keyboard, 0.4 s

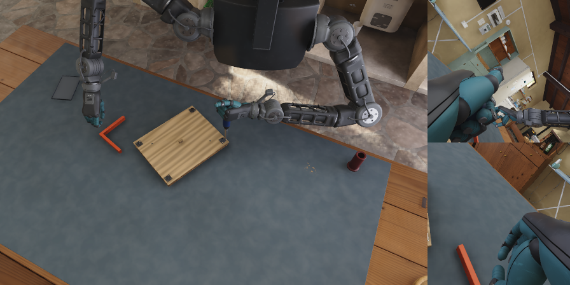R -443 1044 774, 1 100 0, -10 0 -99, 3, tips 17 34 106, 18 60 108, 6 43 74, -10 40 66. L 0 915 784, -81 -9 59, 58 9 81, 0, tips 55 -100 78, 22 -33 64, 5 -30 61, -11 -28 61. Base. Camera 1172, 0 84 54, 100 0 0

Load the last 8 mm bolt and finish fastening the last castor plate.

R> x1 L> a1 f8 w2
